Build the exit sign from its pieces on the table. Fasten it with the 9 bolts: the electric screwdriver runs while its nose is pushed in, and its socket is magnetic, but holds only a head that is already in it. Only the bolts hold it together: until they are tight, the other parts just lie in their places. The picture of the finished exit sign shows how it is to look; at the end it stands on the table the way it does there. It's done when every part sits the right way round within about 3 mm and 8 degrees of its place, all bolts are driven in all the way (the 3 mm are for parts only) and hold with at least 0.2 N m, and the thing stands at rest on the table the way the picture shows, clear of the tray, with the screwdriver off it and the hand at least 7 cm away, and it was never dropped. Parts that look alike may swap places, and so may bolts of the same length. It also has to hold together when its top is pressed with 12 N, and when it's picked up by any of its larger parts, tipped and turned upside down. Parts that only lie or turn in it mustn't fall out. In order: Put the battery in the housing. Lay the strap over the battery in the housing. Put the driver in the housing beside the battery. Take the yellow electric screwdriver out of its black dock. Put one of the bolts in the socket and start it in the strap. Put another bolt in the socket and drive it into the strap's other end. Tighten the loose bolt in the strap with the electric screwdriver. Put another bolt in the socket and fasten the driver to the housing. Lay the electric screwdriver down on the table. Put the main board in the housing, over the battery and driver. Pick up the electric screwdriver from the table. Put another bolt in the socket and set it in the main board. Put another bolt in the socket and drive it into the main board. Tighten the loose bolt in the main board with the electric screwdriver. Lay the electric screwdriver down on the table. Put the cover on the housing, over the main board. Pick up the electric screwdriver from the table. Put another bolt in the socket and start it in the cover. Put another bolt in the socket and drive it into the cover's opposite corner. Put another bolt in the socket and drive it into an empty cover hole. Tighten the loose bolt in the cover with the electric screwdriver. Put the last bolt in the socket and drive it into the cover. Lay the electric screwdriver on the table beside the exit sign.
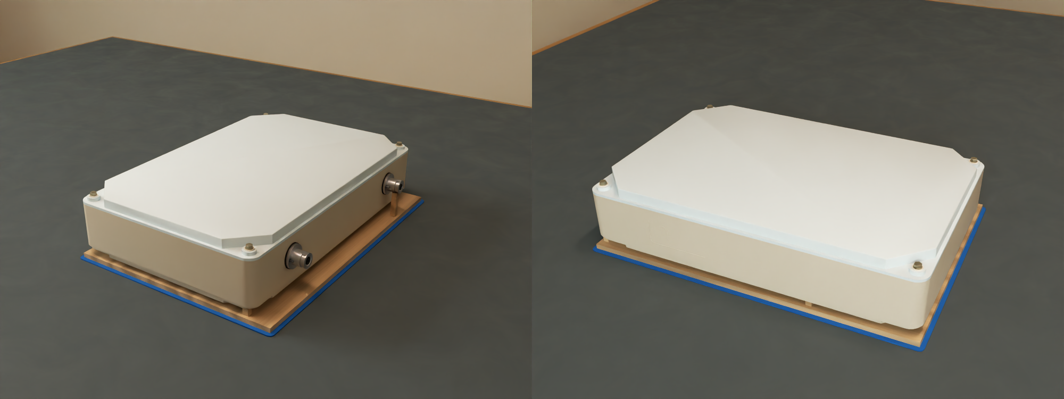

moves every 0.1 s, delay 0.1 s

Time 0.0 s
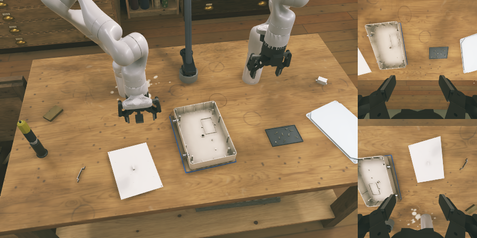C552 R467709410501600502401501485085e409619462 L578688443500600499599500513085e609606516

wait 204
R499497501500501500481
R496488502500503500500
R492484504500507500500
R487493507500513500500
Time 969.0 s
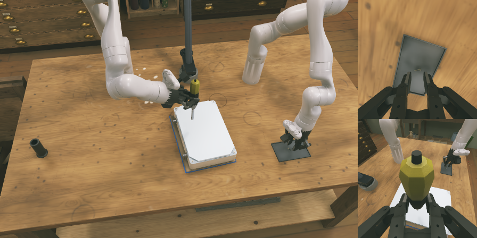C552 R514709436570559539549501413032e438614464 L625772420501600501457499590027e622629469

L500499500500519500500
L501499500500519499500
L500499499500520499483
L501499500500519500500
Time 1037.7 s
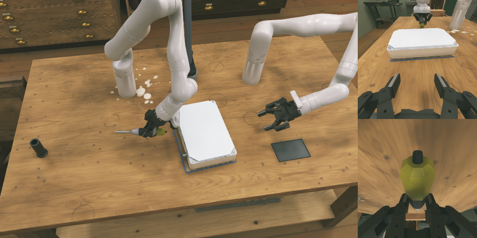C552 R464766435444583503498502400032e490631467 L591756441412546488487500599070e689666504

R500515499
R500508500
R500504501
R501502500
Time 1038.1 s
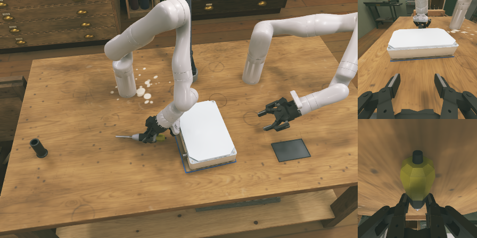C552 R463774435442582503496502400032e495637464 L591756441412546488487500599070e689666504

R500501500
hold
R500500500
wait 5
R500501500500500500518
hold
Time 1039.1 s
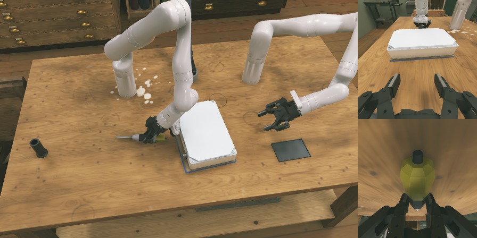C552 R463774435442582503497502400032e496638463 L591756441412546488487500599070e689667504

hold
hold
hold
hold
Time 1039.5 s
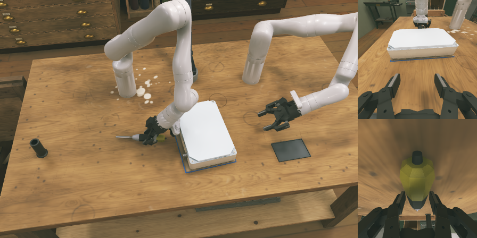C552 R463775435442582503497502400051e496638463 L591756441412546488487500599070e689667504

R500498500
R500489500
R500477499500500500520
R500464498e478475513
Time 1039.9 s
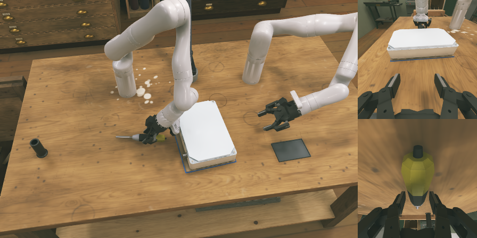C552 R463772435442582503497502400050e495637464 L591756441412546488487500599070e689667504

R500456499
R501455499
R501460500
R501469499
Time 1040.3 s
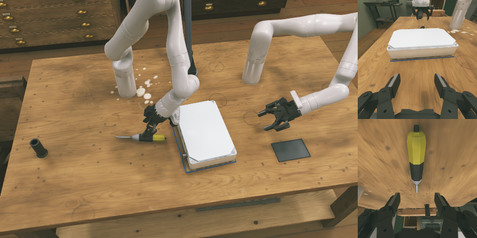C552 R464754434443582503497501400070e485626471 L591756441412546488487500599070e689667504

R501479500
R500490500
hold
hold
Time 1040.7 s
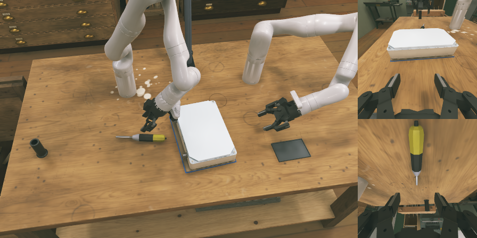C552 R464746434443582503497501400070e480621475 L591756441412546488487500599070e689667504

hold
hold
hold
hold
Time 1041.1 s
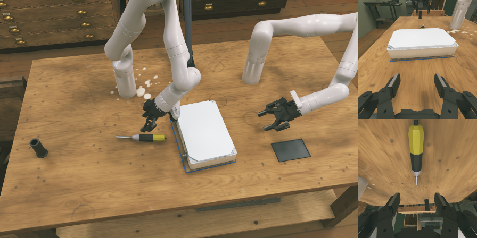C552 R464746434442582503497502400070e481621475 L591756441412546488487500599070e689667504

hold
hold
hold
hold
